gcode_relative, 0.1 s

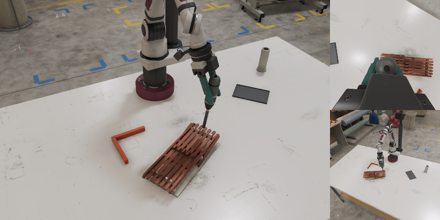R 398 24 221, 29 21 -93, 46 -89 -6, 36. Camera 1057 -483 827, -69 35 -63, 45 89 0

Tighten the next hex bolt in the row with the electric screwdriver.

G91 G1 X-4.6 Y1.2 Z2.2 A0.0 B-2.4 C-0.3 S26.0
